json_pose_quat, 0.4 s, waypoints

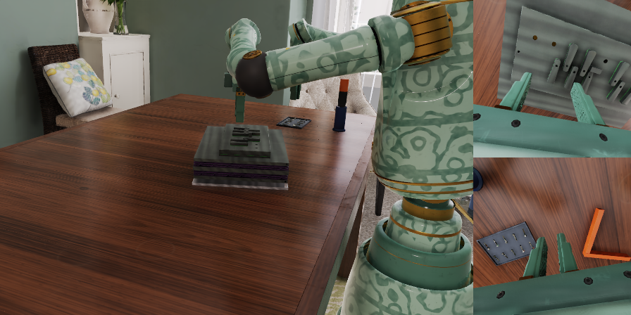R 450 -302 131, 0 0 -100, 17 99 0, 17. L 515 61 127, 0 0 -100, -40 92 0, 60. Base. Camera 99 1163 391, 34 -89 -31, -93 -37 4
{"right": {"position": [0.450, -0.302, 0.131], "rotation": [0.001, 0.085, 0.996, 0.002], "gripper": 0.017}, "left": {"position": [0.515, 0.061, 0.127], "rotation": [0.001, -0.206, 0.979, -0.001], "gripper": 0.060}, "base": [0.000, 0.000, 0.000]}

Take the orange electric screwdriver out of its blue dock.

{"left": {"position": [0.476, 0.032, 0.155], "rotation": [0.002, -0.446, 0.895, 0.001]}}
